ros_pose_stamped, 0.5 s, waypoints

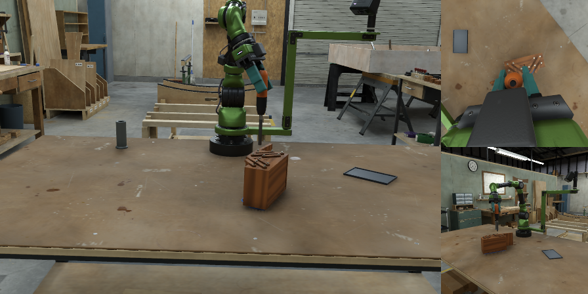R 441 78 311, 27 46 -85, 89 -46 3, 34. Camera 1688 -30 473, -97 -1 -26, -1 100 3
pose: {position: {x: 0.4409, y: 0.0781, z: 0.3114}, orientation: {x: -0.820, y: -0.501, z: -0.243, w: 0.131}}
gripper: {position: 0.0342}

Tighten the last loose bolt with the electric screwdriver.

pose: {position: {x: 0.4391, y: 0.0740, z: 0.3003}, orientation: {x: -0.820, y: -0.501, z: -0.243, w: 0.131}}
gripper: {position: 0.0001}
